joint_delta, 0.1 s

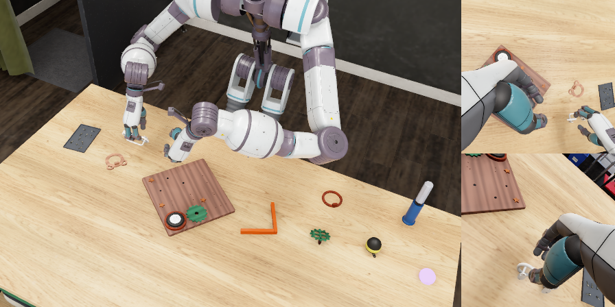R joints 10 42 -3 134 34 -90 26, 456 -302 844, -23 -2 -97, 97 8 -23, 30, tips 21 33 154, 30 83 155, 6 83 155. L joints 71 30 -52 108 77 -90 95, 590 -69 1014, -56 -64 -53, -64 -8 77, 24, tips 21 -36 153, 30 -80 155, 6 -80 155. Torso joints 503. Base. Camera 1550 543 2149, -64 -26 -72, -42 90 5

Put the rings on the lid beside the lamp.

R511492478491480475519499t500500500i501499500m500500500 L500500500501500500500501t500500500i500500500m500500500 B500500500
